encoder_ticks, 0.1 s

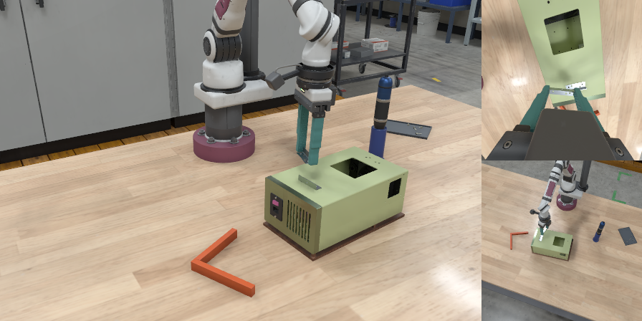R joints 3 28 96 -20 67 -98, 411 -30 167, -2 -2 -100, 97 -22 -2, 49. Camera 1120 -579 583, -78 44 -44, 49 87 0
2087,2364,3142,1821,2808,934,49

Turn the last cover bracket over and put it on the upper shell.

2008,2385,3128,1832,2802,947,41
